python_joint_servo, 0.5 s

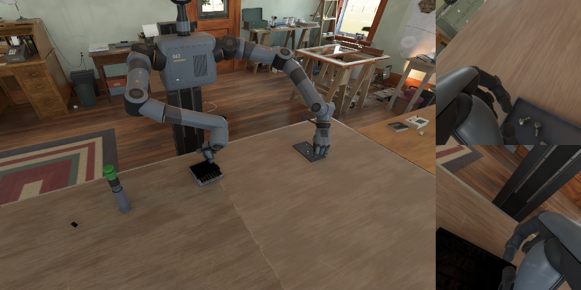R joints 66 31 -83 87 107 -87 -113, 424 -34 29, 0 0 -100, -100 3 0, 0, tips 17 33 107, 25 55 110, 6 45 63, -14 43 56. L joints 43 73 -67 68 123 -33 -49, 595 480 24, 0 -1 -100, -87 49 0, 5, tips 17 -31 108, 25 -61 109, 6 -44 75, -13 -40 67. Torso joints 665. Base. Camera 1181 -288 722, -74 30 -60, 38 92 -2
right.servo_j([1.144, 0.541, -1.440, 1.522, 1.868, -1.521, -1.980])
right.gripper.move(0.000)
right.move_thumb(0.017, 0.033, 0.107)
right.move_index(0.025, 0.055, 0.110)
right.move_middle(0.006, 0.045, 0.063)
right.move_ring(-0.014, 0.043, 0.056)
left.servo_j([0.757, 1.282, -1.175, 1.185, 2.145, -0.581, -0.859])
left.gripper.move(0.005)
left.move_thumb(0.017, -0.031, 0.108)
left.move_index(0.025, -0.061, 0.109)
left.move_middle(0.006, -0.044, 0.075)
left.move_ring(-0.013, -0.040, 0.067)
torso.move(0.665)
base.move(0.000, 0.000, 0.000)

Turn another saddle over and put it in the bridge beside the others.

right.servo_j([1.154, 0.539, -1.461, 1.513, 1.879, -1.505, -1.990])
right.move_thumb(0.019, 0.041, 0.103)
right.move_index(0.025, 0.048, 0.106)
right.move_middle(0.006, 0.045, 0.064)
right.move_ring(-0.014, 0.043, 0.057)
left.servo_j([0.757, 1.284, -1.175, 1.187, 2.145, -0.582, -0.858])
left.gripper.move(0.004)
left.move_thumb(0.017, -0.032, 0.108)
